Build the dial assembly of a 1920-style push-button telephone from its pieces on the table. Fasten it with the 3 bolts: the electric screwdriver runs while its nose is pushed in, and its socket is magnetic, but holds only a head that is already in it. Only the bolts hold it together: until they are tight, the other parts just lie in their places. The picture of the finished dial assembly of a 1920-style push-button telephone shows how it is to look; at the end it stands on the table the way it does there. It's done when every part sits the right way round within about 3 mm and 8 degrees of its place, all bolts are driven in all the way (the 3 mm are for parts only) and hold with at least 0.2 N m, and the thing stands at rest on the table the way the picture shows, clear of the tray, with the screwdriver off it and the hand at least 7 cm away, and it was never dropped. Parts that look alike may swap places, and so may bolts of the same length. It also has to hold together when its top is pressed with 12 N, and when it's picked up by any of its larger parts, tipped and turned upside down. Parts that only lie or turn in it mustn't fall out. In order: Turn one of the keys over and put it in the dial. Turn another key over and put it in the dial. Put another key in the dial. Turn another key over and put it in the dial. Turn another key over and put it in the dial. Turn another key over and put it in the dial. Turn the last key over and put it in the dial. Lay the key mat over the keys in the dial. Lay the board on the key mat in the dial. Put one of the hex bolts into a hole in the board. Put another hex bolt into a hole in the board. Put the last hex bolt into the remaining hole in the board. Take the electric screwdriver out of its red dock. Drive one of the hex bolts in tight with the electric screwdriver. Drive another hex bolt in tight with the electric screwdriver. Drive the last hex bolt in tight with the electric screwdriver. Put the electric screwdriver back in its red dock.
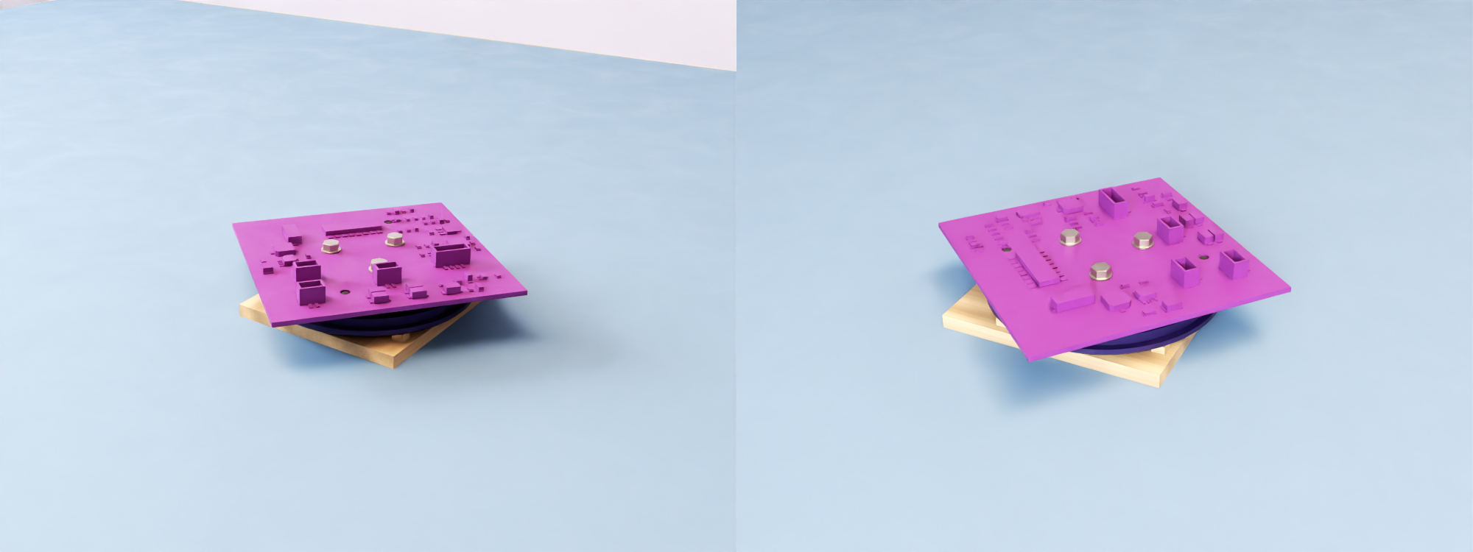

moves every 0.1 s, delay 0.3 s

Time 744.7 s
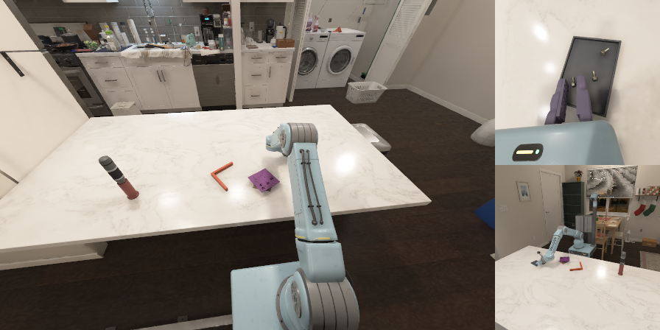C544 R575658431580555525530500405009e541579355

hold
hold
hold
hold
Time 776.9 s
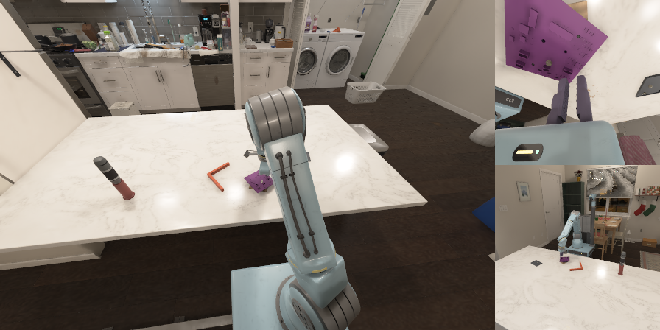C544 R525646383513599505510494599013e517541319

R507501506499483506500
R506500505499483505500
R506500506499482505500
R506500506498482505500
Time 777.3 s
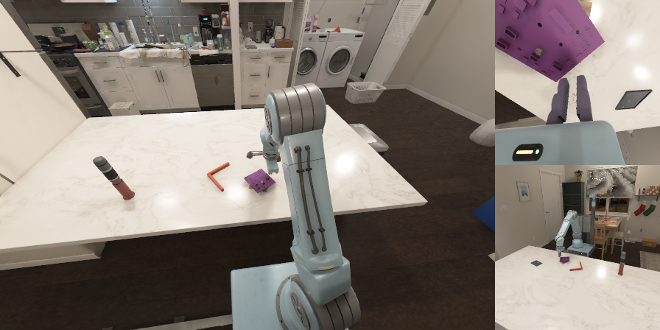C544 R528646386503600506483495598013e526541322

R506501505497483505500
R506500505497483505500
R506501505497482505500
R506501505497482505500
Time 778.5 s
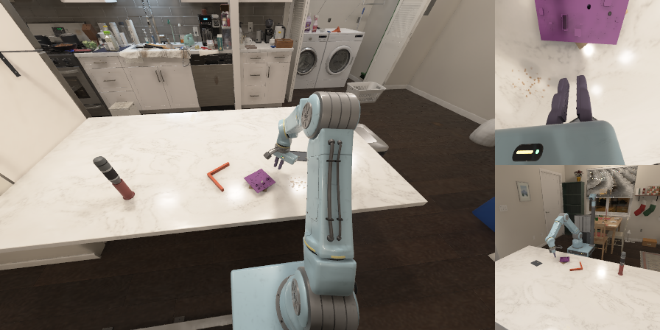C544 R536646393485598485417496556013e548549334

R508501505495483502500
R508501505495482501506
R508500505495482501500
R506500504494483501500
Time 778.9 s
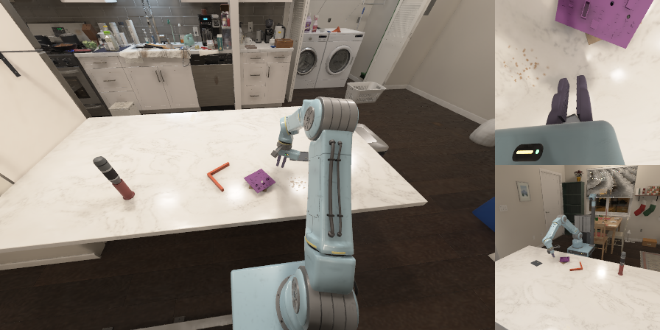C544 R540647395487596474406496533013e551554339

R508501504494483500500
R508501504495482500500
R508500505495482500500
R508500505495483499500
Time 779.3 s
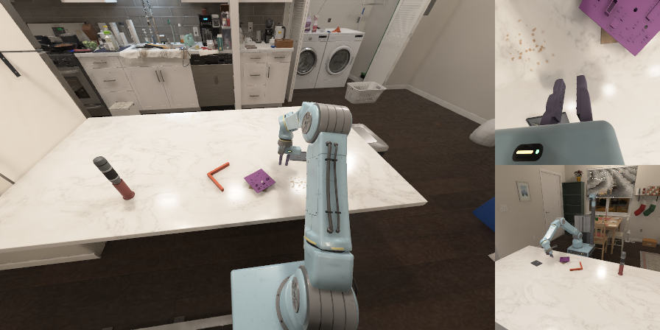C544 R543647397495593463400497506019e551560344

R508501505495483498500
R509500505495482498500
R510500505494483498500
R509500505495483498500
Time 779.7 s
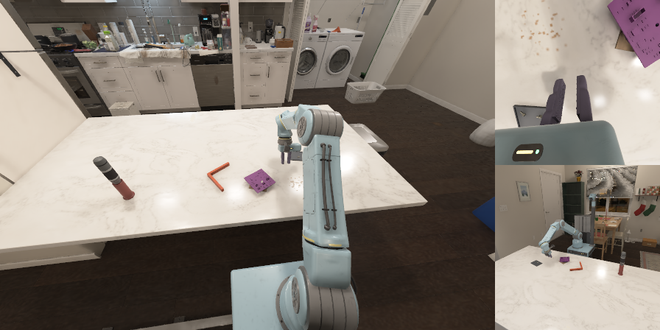C544 R547647399507590456402498479019e550566348

R508500505495482498500
R509499506495482497500
R509500506496483496500
R509500506496482497500
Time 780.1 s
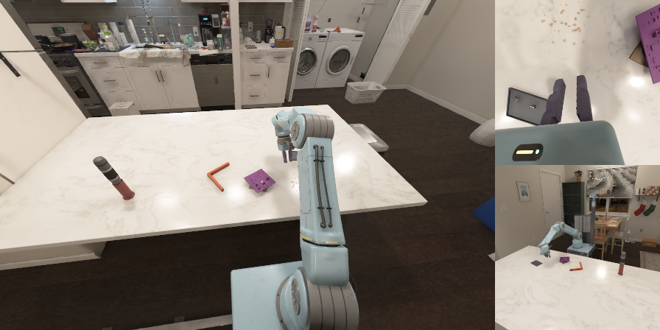C544 R551647401522586453411498454019e546570351

R509500506496482497500
R509500506496483496500
R509500507497482495500
R510500507497482495500e497500500
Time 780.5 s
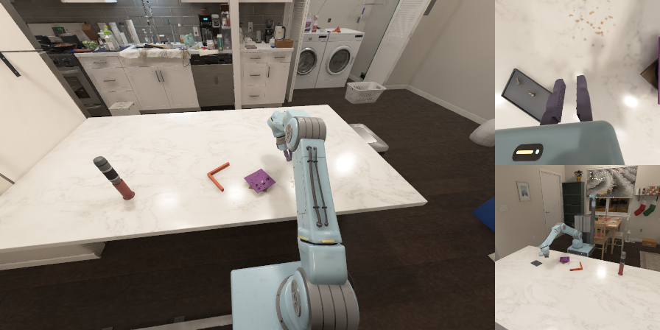C544 R555647404538581456427498432019e543572352

R510500507497482495500
R509500507498483495500
R508499508498483495500
R508499507498482495500
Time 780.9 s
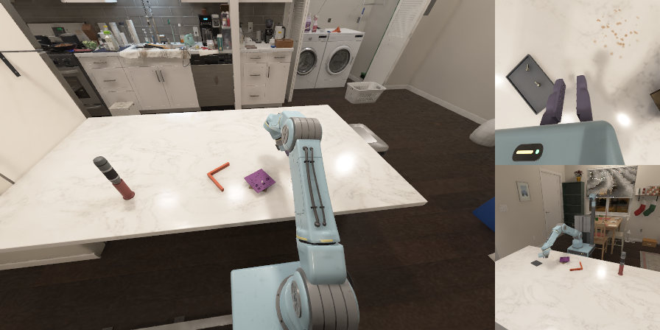C544 R558647407553576463445499417019e541573352

R509500508499482495500
R509499508499482495500
R509500509499482495500
R509500508500483495500
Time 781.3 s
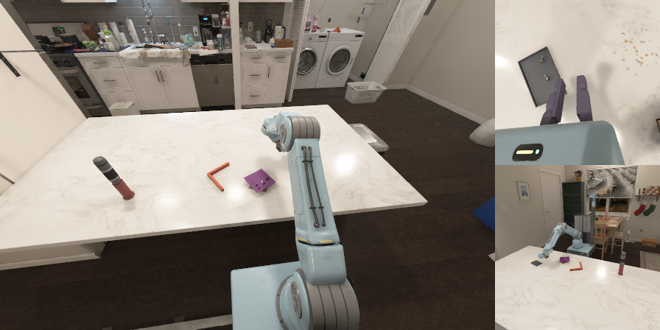C544 R563646410568570480472499404019e539570351

R508499508500483494500
R507499509500482494500
R507500509501482495500
R508500508501482495500
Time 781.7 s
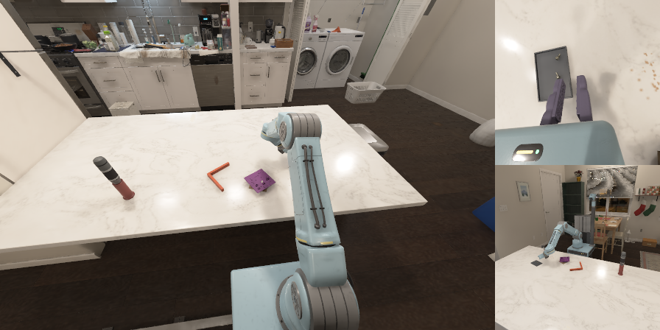C544 R567646414577564499499499400019e538567349

R507501508501482495500
R506503508502483495500e505494496
R506508506502488496500
R504516503
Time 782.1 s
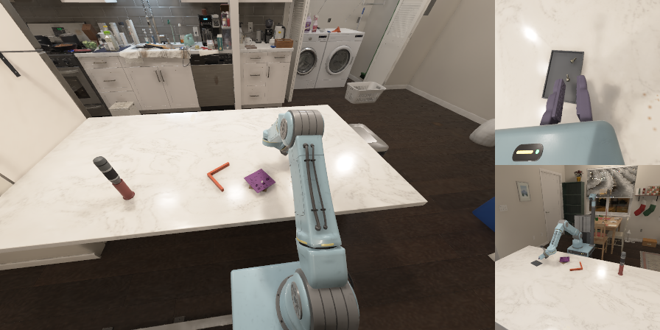C544 R569646418579558518523500403019e538564347

R501514501500499500500
R500505500500499500500
hold
hold
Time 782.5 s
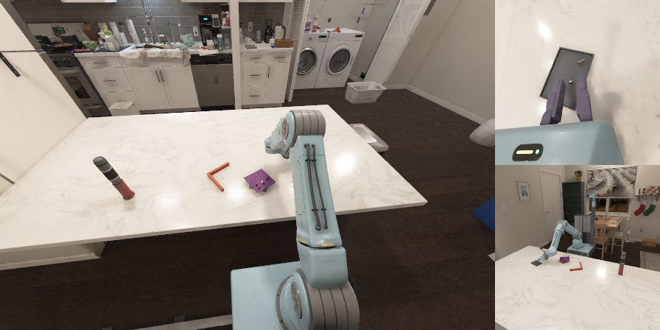C544 R571651420578555530536500407019e539565347

hold
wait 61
R501501501500501500496
R502504505500504500500
R504509509500506500500
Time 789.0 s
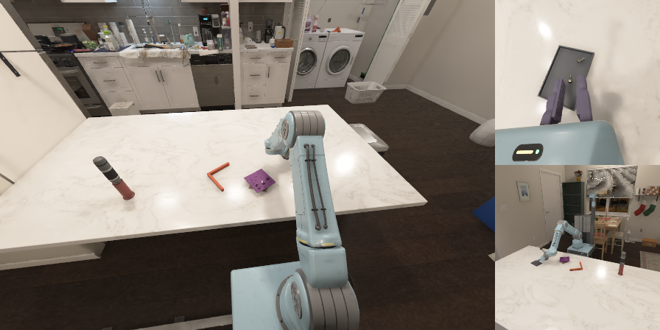C544 R571651420578554531537500407019e539565348

R504511509500505500500
R503511507500504500500
R502509503
R501508501500501500500
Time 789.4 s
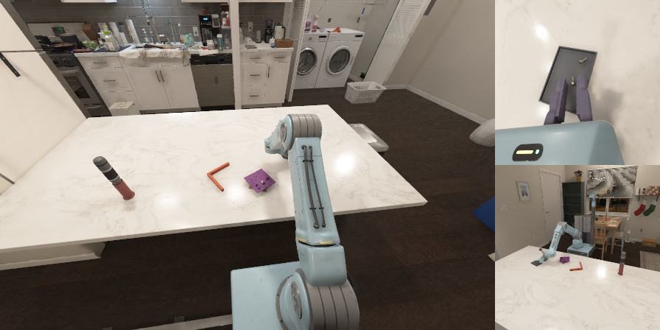C544 R573655423580554526530500405015e539571351

R500504500
hold
hold
R500500500500500500485
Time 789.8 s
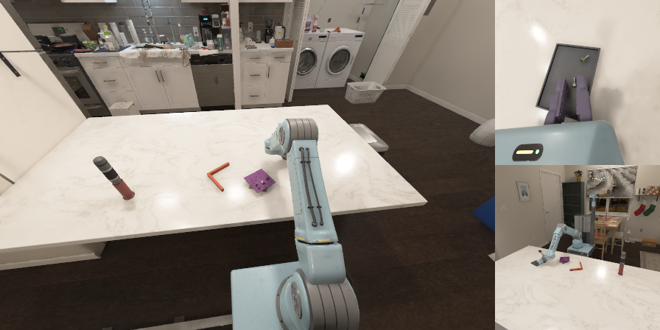C544 R573658424581554523528500404015e539574353

hold
hold
hold
hold
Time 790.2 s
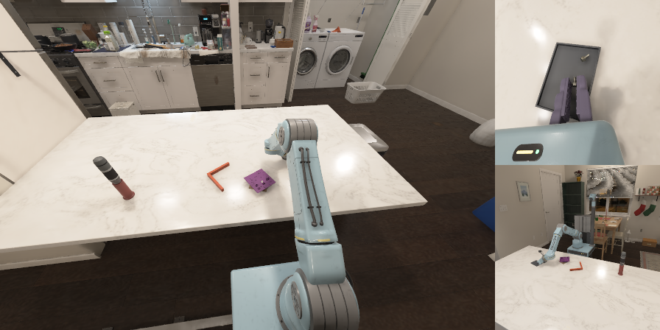C544 R573658424581554524528500404009e539574353

hold
hold
hold
hold
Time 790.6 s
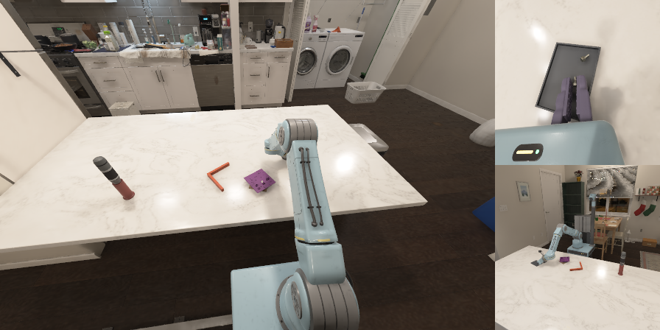C544 R573658424581554524528500404008e539574353

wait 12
R500498500
R500487499
R498477497500499502500
R488474490498498507500
R479478483496498512500
R473488479495497515500
R471497478495496516500
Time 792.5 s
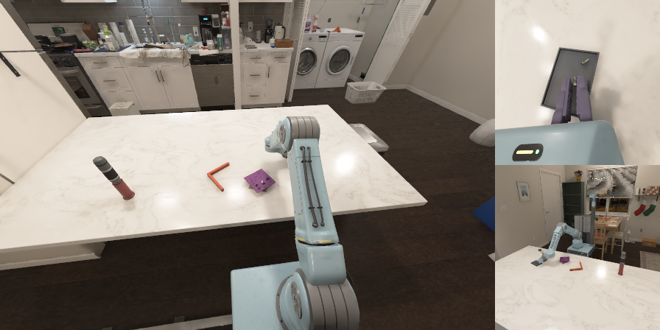C544 R572651422579557524529500404008e540566348

R470500477494496517500e516480484
R468499477494496518500
R468499477494497517500
R467500476493497517500
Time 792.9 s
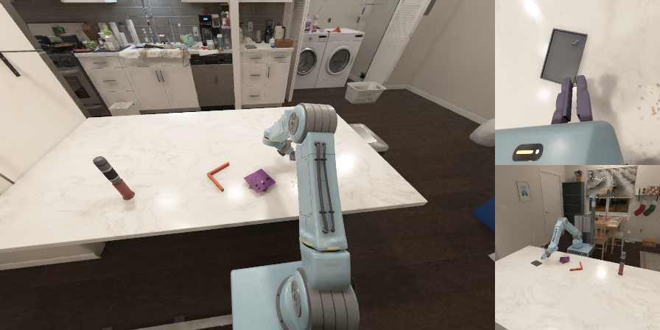C544 R560647413563574523535500406008e545555340

R467500476492496517500
R468500476492496517500
R468500476492496517500
R468499477492496517500
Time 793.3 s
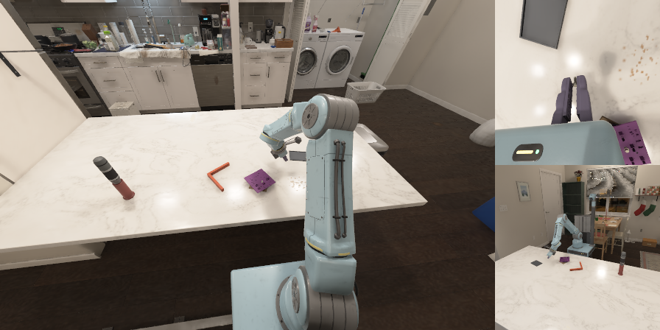C544 R546646402541589518540500408008e551549334

R468499478492496517500e519499496
R469499477492496517500
R470500476491497516500
R472502477492497515500
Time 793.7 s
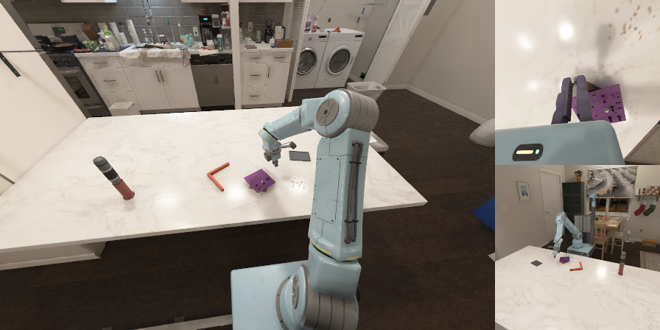C544 R532646392517598509546500411008e557547331

R481509485494498510500
R492515494
R498512499499500501500
hold
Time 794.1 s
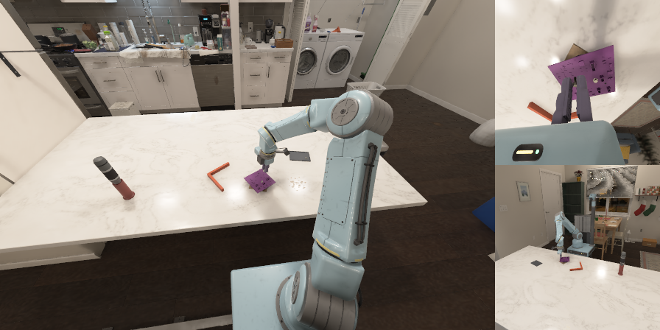C544 R520646382495600497551500414008e563548331

R500500500
hold
hold
hold
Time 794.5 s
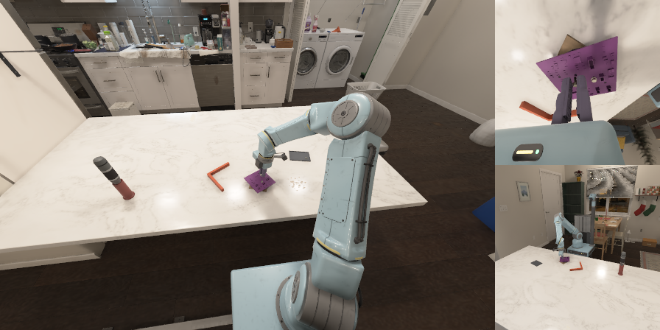C544 R519650381493600496551500414008e563550333

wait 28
R500501500
R499503499
R499504499
R499504499
R499504500
R500503500
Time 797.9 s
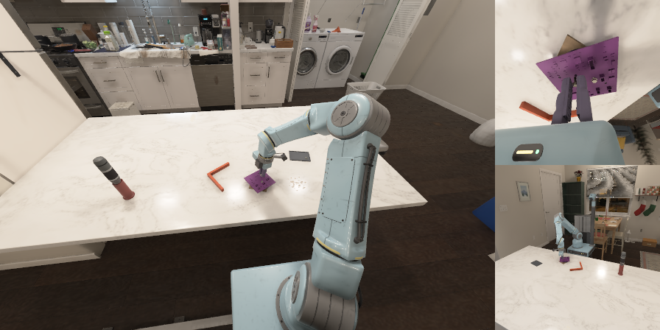C544 R518651381493600496551500414008e563550333

R500502499
hold
R499501500
R500501500499500501500
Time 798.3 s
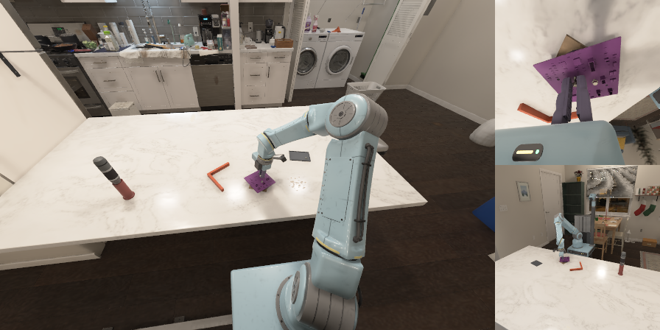C544 R518652381493600496551500414008e563551334

R500501500498500503500
R500501500497500505500
R499500500497500505500
R500501501497500505500
